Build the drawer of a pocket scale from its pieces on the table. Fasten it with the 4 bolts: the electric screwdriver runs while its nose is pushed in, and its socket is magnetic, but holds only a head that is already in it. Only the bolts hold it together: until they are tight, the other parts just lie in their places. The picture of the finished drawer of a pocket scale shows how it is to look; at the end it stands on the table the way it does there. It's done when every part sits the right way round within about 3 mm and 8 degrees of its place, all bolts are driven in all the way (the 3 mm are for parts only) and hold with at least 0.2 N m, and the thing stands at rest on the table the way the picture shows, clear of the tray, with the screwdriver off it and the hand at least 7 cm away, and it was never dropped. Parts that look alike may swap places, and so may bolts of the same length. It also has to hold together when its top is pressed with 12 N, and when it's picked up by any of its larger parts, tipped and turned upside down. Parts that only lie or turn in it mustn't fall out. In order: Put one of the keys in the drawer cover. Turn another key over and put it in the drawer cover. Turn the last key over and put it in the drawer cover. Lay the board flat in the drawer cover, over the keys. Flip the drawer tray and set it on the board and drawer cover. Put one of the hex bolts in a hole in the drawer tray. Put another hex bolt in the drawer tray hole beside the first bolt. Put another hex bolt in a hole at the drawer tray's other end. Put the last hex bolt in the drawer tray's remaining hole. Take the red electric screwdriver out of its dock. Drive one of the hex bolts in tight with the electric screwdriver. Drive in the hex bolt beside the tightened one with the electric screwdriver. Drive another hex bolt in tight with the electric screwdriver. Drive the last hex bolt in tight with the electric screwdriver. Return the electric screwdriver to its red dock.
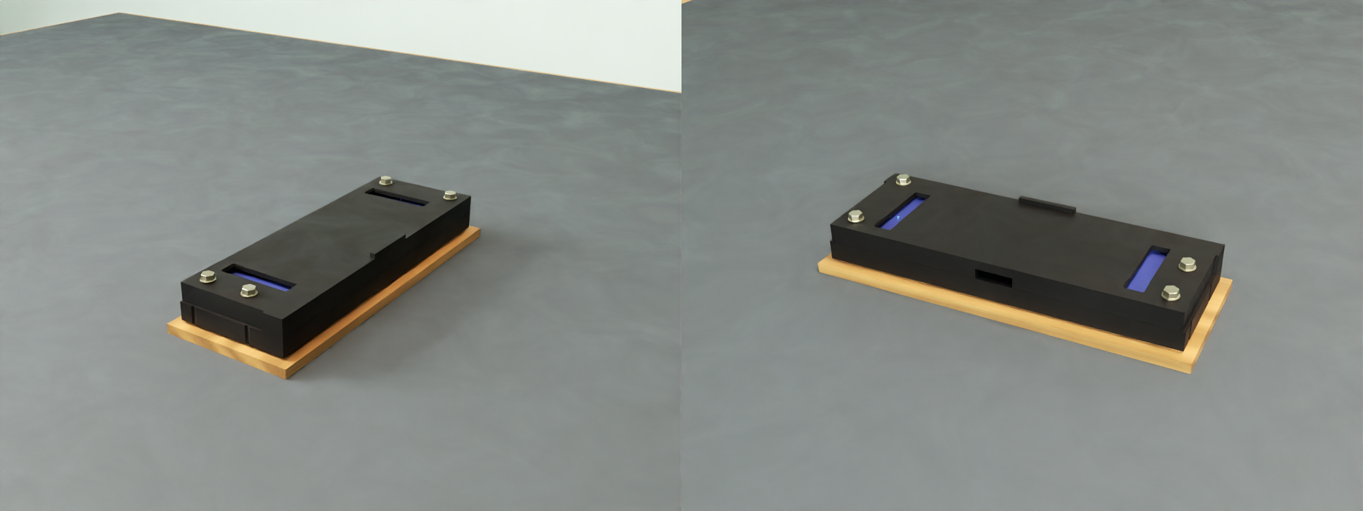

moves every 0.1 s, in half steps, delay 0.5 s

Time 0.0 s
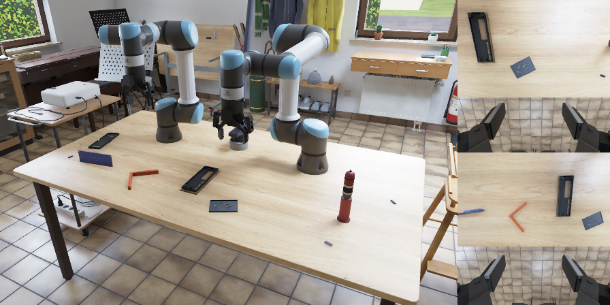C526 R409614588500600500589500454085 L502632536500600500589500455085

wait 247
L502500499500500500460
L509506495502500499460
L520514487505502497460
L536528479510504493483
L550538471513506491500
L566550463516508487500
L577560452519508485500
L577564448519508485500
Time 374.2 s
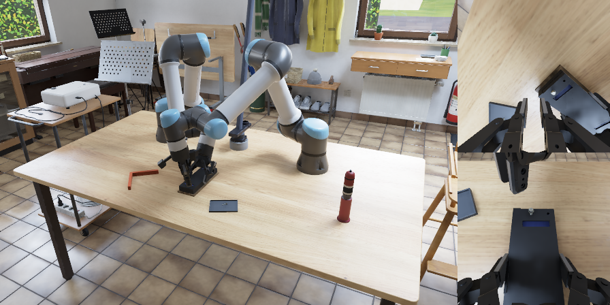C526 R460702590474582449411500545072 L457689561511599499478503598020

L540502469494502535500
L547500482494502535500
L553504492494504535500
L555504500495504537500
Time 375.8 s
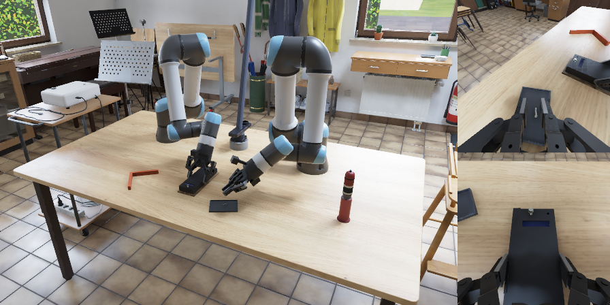C526 R460702590474582449411500545072 L495690547421560488485500599020

hold
hold
hold
hold
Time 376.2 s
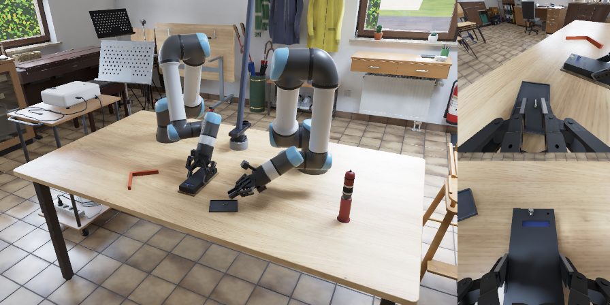C526 R460702590474582449411500545072 L499695548414550488486500599020

hold
hold
hold
hold
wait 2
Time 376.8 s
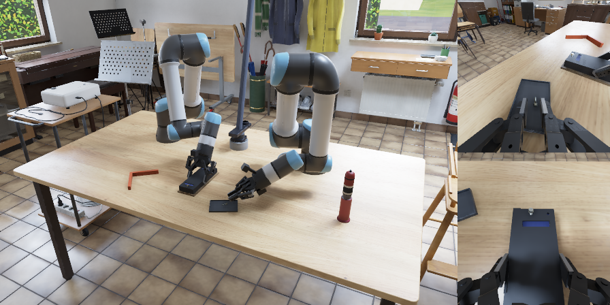C526 R460702590474582449411500545072 L499697548414550489487499599020

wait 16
L500500500500500500494
L500502500
L498504501
L494506501
L492508502500498500500
L494508501
L494504501
L494504501
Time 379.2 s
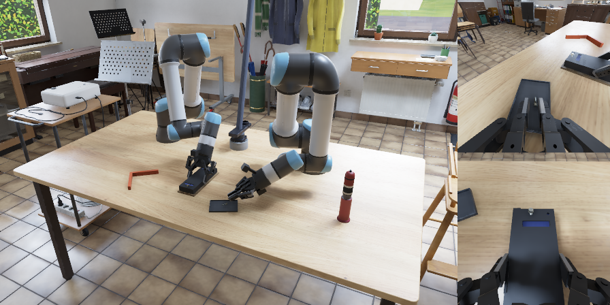C526 R460702590474582449411500545072 L499697548414550489487499599014

L494506501500498500500
L493508499
L492508498
L493508499
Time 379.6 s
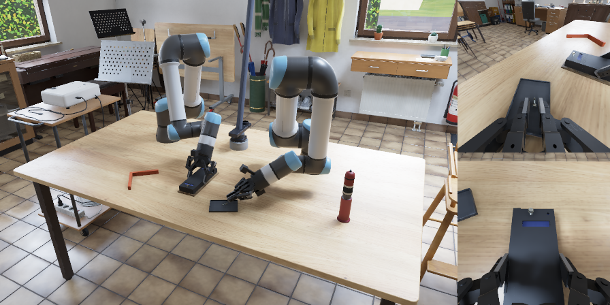C526 R460702590474582449411500545072 L498699548414550488486499599014

L496508500
L496508500
L496506500
L496506500
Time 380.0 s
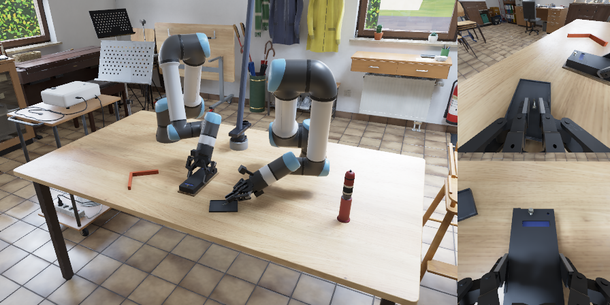C526 R460702590474582449411500545072 L496700548414550487485499599014

L496506502
L496506502
L498508501
L500508500
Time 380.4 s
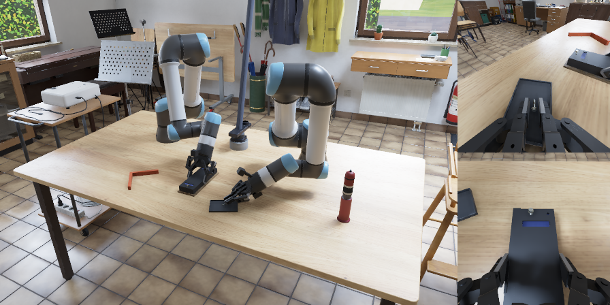C526 R460702590474582449411500545072 L495702548414550487485500599014

L500500500
hold
hold
hold
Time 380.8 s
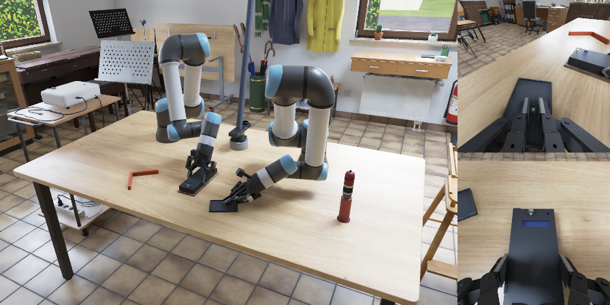C526 R460702590474582449411500545072 L494703548414550487485500599014

hold
hold
hold
hold
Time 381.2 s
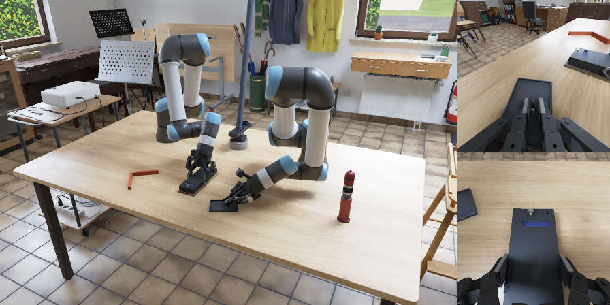C526 R460702590474582449411500545072 L494703548414550487485500599014

L500498500500500500493
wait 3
L500500500500500500497
L500500500500500500505
hold
hold
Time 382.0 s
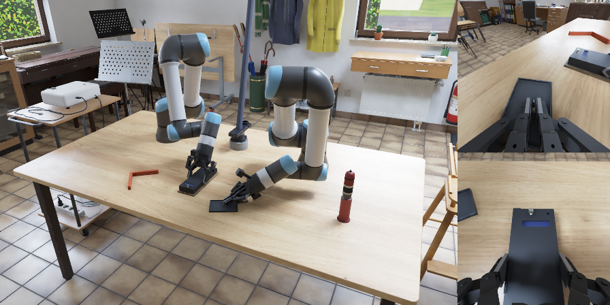C526 R460702590474582449411500545072 L494703548414550487485500599008

hold
hold
hold
hold
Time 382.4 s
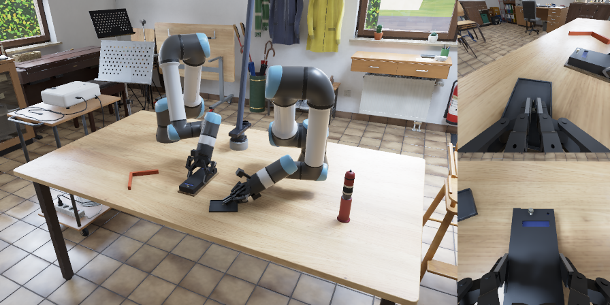C526 R460702590474582449411500545072 L494703548414550487485500599008

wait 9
L500498500
L500492500
L500484500
L501474502
L501464502499500498500
L500458500500500496500
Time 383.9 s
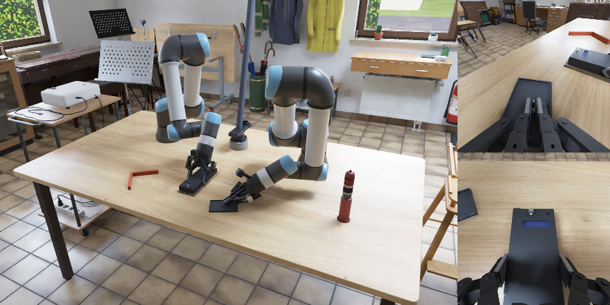C526 R460702590474582449411500545072 L494703548414550487485500599008

L490460498502500492500
L476468497503500485500
L462478497504498478500
L451490497505498470500
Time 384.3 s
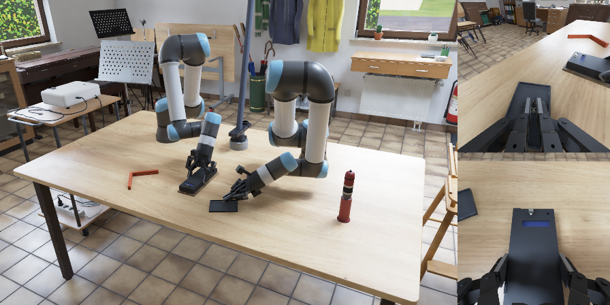C526 R460702590474582449411500545072 L494697549414550487485500599008

L444496496506498465500
L440498498507496462500
L438496499506496460500
L440496498504498461500
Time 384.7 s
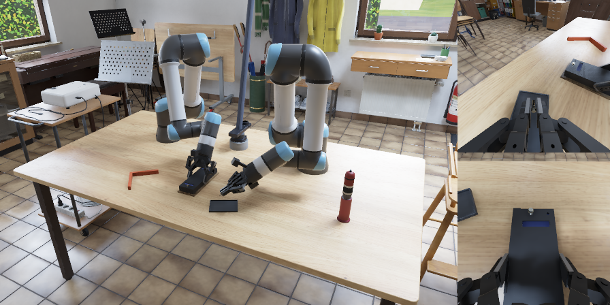C526 R460702590474582449411500545072 L491691548418557488485499599008

L443496499504498461500
L445496502504498461500
L450496508505498463500
L451498519507498462500
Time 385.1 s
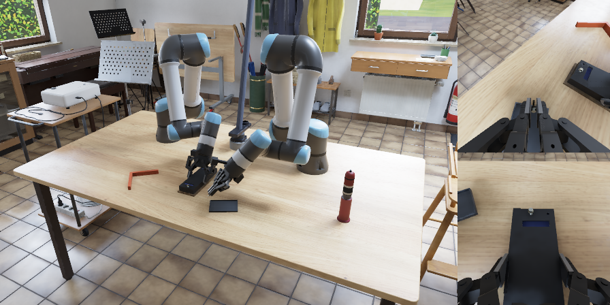C526 R460702590474582449411500545072 L476690547438578491483498599008

L455500531507498462500
L459500542505498463500
L464500551505498463500
L465500553507498462500
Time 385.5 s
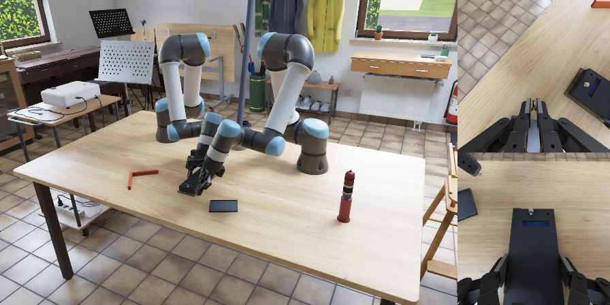C526 R460702590474582449411500545072 L466690548459591494482498598008

L466498555507498462500
L468498555507498462500
L472498553508498464500
L474502553509498466500
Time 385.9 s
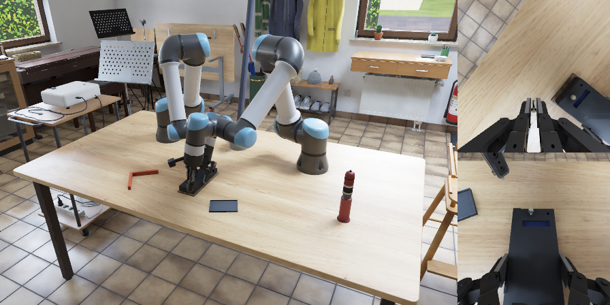C526 R460702590474582449411500545072 L455690556490599499480499598008

L476504544507498471500
L481510533504500478500
L488512520503500485500
L493514508
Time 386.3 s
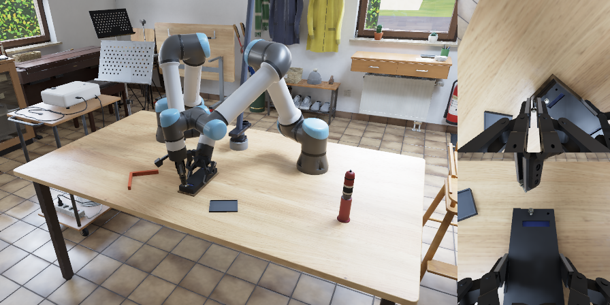C526 R460702590474582449411500545072 L448689568518598504478500598008

L496510502
L498506501
L500502500
hold
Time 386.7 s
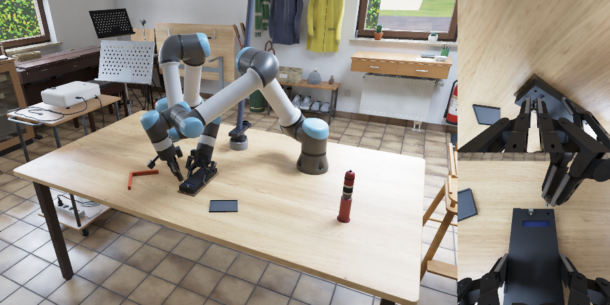C526 R460702590474582449411500545072 L444691576535594507478501597008

hold
hold
hold
hold
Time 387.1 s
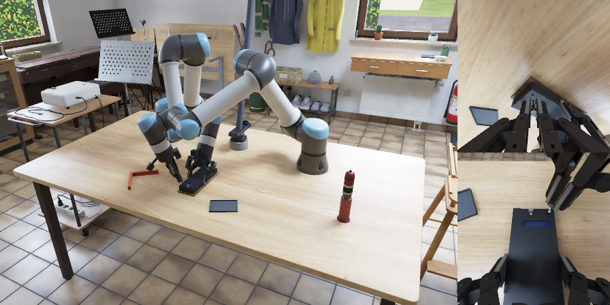C526 R460702590474582449411500545072 L444692576535593508478500597008

hold
hold
hold
hold
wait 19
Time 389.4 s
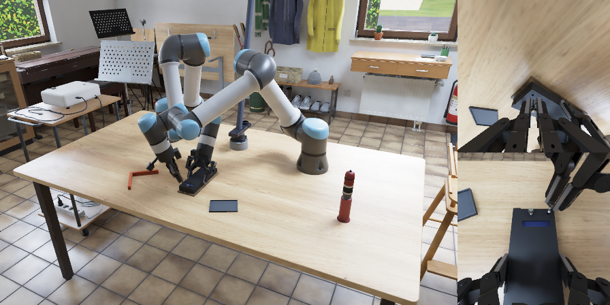C526 R460702590474582449411500545072 L444692576535593508478500597008

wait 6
L499506498
L498512496503500501500
L498512496
hold
hold
hold
hold
hold
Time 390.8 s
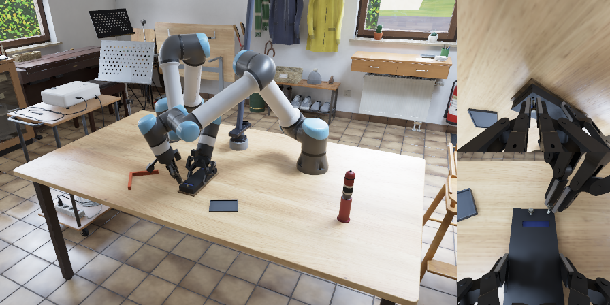C526 R460702590474582449411500545072 L444694576535593509478499597008

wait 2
L499502498
hold
L499504498
L500502500
L501504502
hold
L500504500
L500506500
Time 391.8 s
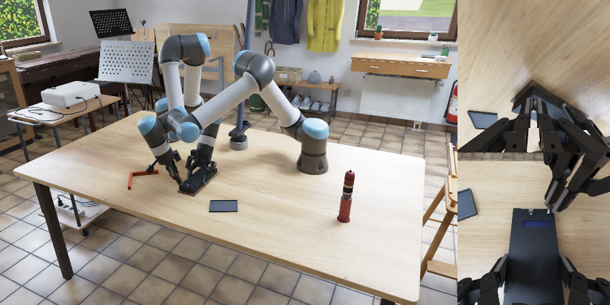C526 R460702590474582449411500545072 L443694575535593509478499597008

L500508500
hold
L500502500
hold
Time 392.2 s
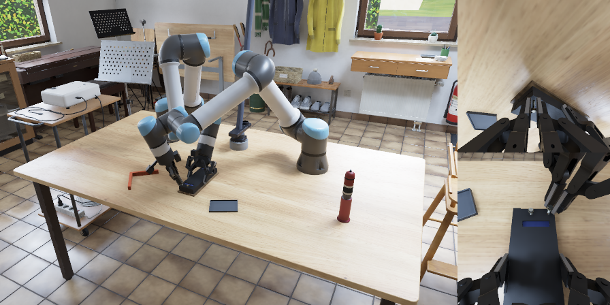C526 R460702590474582449411500545072 L444695575534593509478499597008

hold
hold
hold
hold
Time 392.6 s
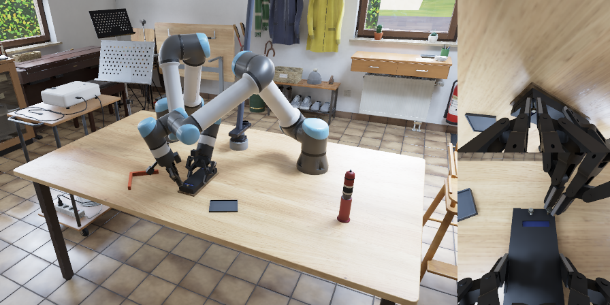C526 R460702590474582449411500545072 L444696575535593509478499597008

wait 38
L500500500500500500514
hold
hold
hold
hold
L500494500
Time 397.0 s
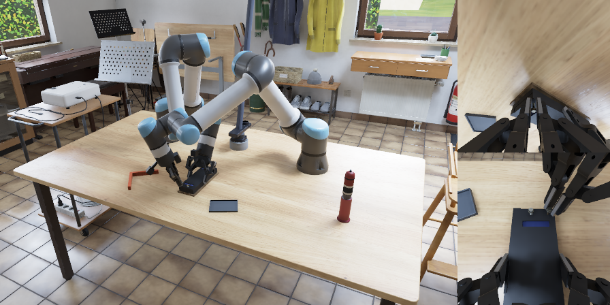C526 R460702590474582449411500545072 L444696575534593509478499597013

L500486500
L507476496
L516468492501502502540
L529464478502506504500
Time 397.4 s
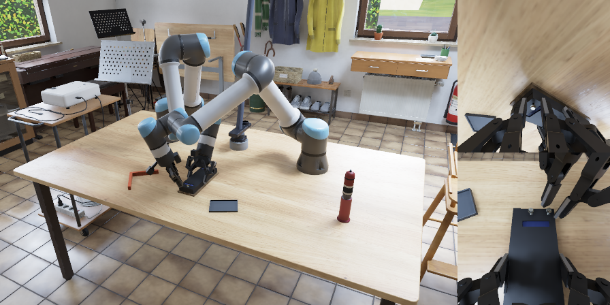C526 R460702590474582449411500545072 L444696575534593509478499597022

L544462463503508505500
L564466450504510507500
L578468438505512509500
L580472437505512509500
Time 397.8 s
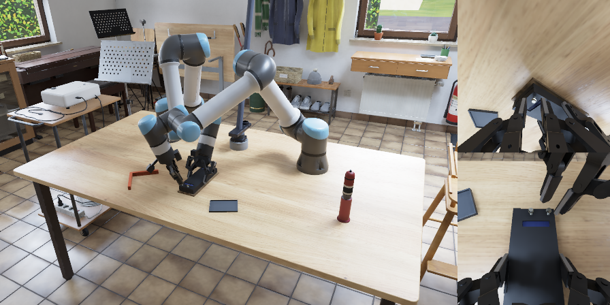C526 R460702590474582449411500545072 L445692575534594509478499598024

L577472436504512507500
L578470438504512507500
L581466439504514507500
L583464438505514509500
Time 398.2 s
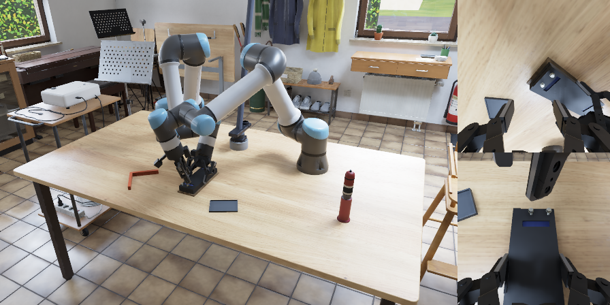C526 R460702590474582449411500545072 L458684564529595509486495599062

L585466434505512509500
L588470431504512507500
L584472428506514506500
L582470429506514506500
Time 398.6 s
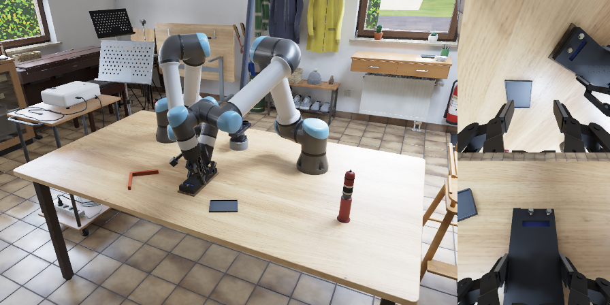C526 R460702590474582449411500545072 L475678551524597510496491599062

L581466430504512507500
L579464435504512507500
L577466441504512507500
L579464444504512507500
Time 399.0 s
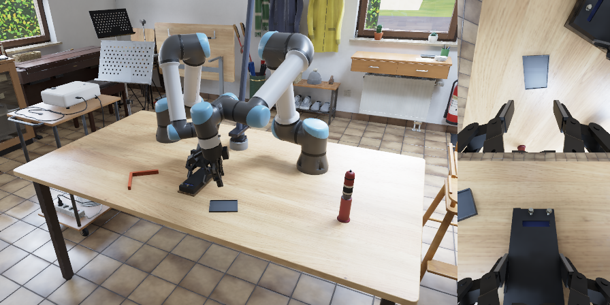C526 R460702590474582449411500545072 L494671536518598512506487599062

L585466446504514507500
L589470462501516506500
L593476480500516504500
L599480495497516504500
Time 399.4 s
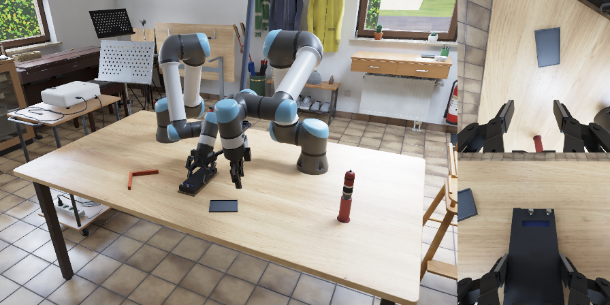C526 R460702590474582449411500545072 L511664522513598513516485597062

L601484507496516505500
L601484515495518503500
L601484516495518503500
L603486520495518503500
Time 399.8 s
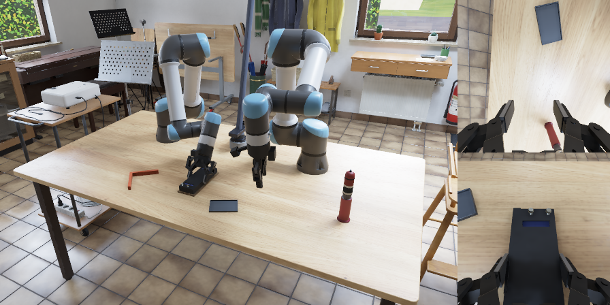C526 R460702590474582449411500545072 L531657514509599514528484595062

L603486520495518503500
L605484514495518503500
L608480511496518505500
L610478507496518505500
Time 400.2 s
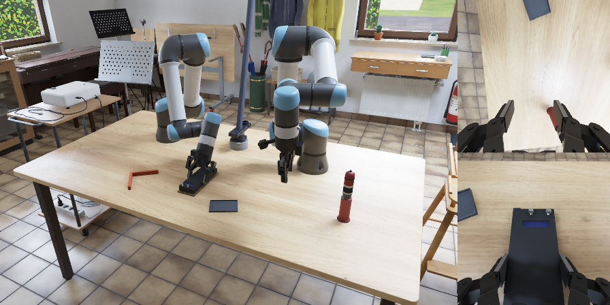C526 R460702590474582449411500545072 L550654516507599510540488591062

L606480507496518502500
L597488512496516502500
L584496514496514502500
L562504510498512501500
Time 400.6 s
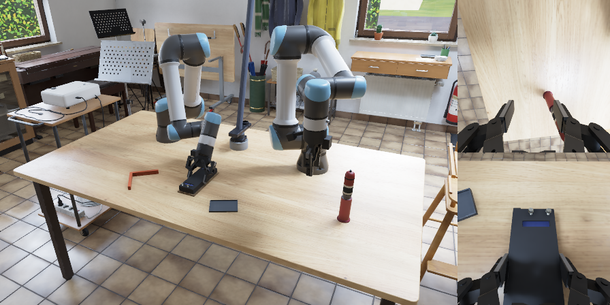C526 R460702590474582449411500545072 L576650519503600504554495584062

L544510506500508500500
L525514505499504498500
L511514503
L504508503
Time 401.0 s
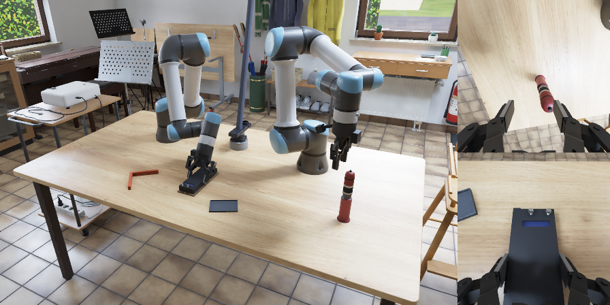C526 R460702590474582449411500545072 L595647521500600501563499578062

hold
hold
hold
hold
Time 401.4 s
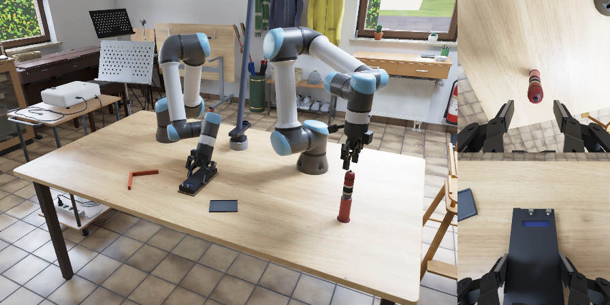C526 R460702590474582449411500545072 L603649523500600500567500574062

hold
hold
hold
hold
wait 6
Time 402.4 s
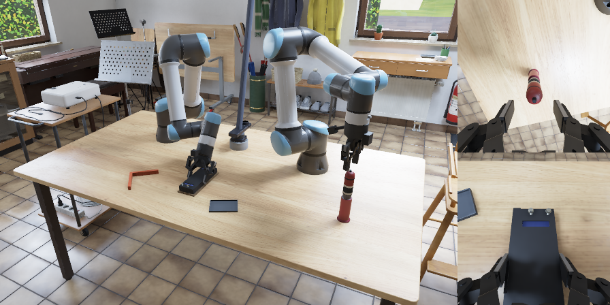C526 R460702590474582449411500545072 L603650523500600500567500574062

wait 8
L500502500
L500510500
L500518500
L500526500
L499536503
L498542501
L500544500
L502540499
L500532500
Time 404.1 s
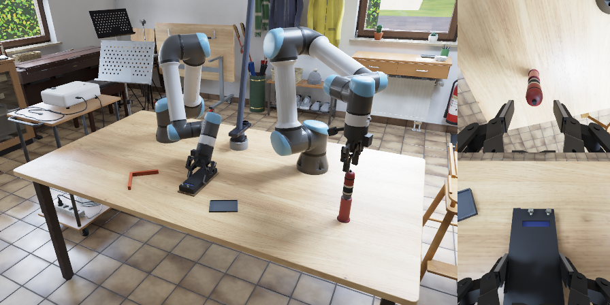C526 R460702590474582449411500545072 L604653523500600500567500574062

L500522500
L500512500
L502504499
hold
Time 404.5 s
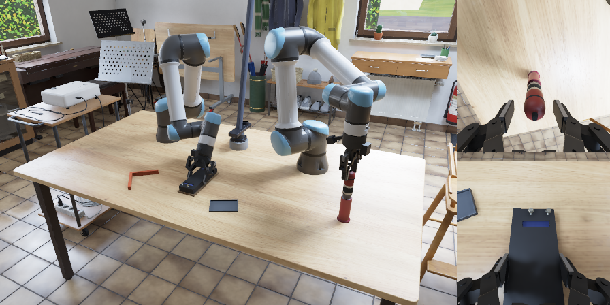C526 R460702590474582449411500545072 L603662523500600501567500574062

hold
L500500500500500500460
L500500500500500500460
L500500500500500500460
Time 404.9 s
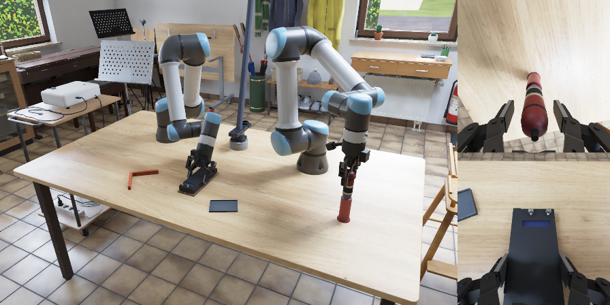C526 R460702590474582449411500545072 L603666523500600500567500574062

L500500500500500500490
L500502500500500500490
L500502500500500500490
L500500500500500500490
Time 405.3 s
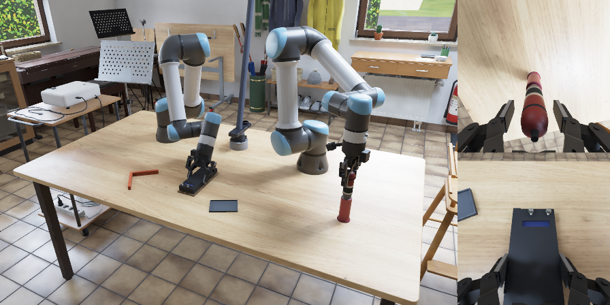C526 R460702590474582449411500545072 L604666523500600500567500574036

hold
hold
hold
hold
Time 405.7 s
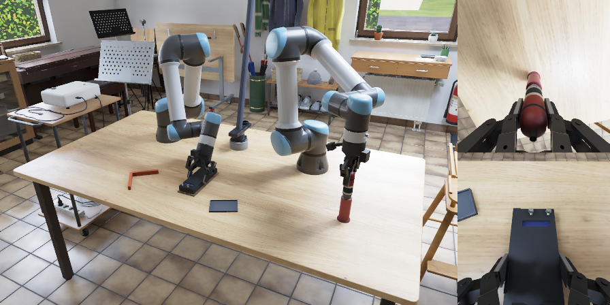C526 R460702590474582449411500545072 L604666523500600500567500574034

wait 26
L501492502
L501480502
L501462502
L503444501
L503432501
L500426500
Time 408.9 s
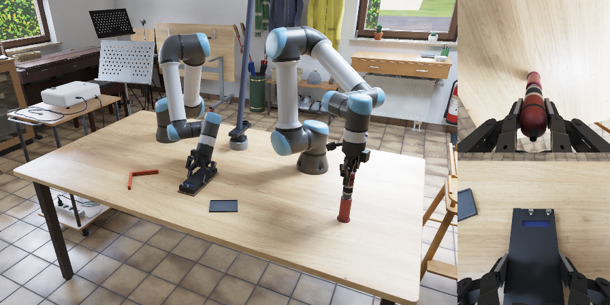C526 R460702590474582449411500545072 L604666523500600500567500574034

L498426501
L496430502501502502500
L480442506501504502500
L459460513500506500500
